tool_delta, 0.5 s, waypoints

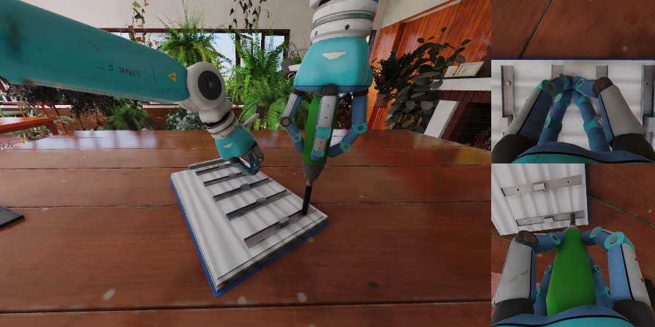R 104 80 227, 0 100 1, 93 0 -36, 26, tips 0 -20 122, 20 0 122, 0 19 122, -21 0 122. L 18 184 359, 45 85 28, 88 -37 -29, 0, tips 0 6 123, 5 0 124, 0 -4 124, -3 0 124. Base. Head -24 25. Camera 221, 0 42 91, 100 0 0

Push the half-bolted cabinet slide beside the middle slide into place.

R500500501500500500485t501531478i460497468m503461468r539497468 L499496505t500470473i459500453m500541452r539500453 B500500500 E499500
